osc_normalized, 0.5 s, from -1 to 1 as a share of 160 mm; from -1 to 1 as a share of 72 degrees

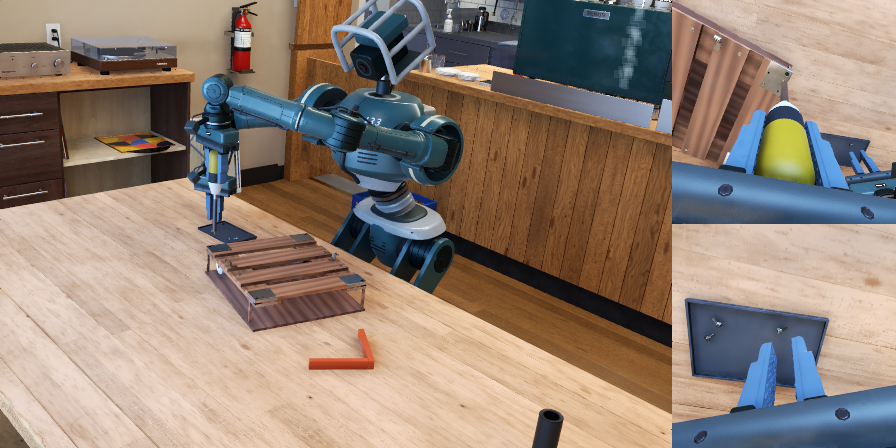R 393 -256 50, 0 0 -100, 42 -91 0, 16. L 546 -30 257, -1 0 -100, 1 -100 0, 35. Base. Camera 1506 1363 803, -65 -66 -36, -73 68 8

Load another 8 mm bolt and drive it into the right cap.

[0.006, 0.002, -0.125, 0.000, 0.000, -0.021, 0.70, -0.013, -0.003, -0.063, 0.000, 0.000, 0.000, 1.00, 0.000, 0.000, 0.000]
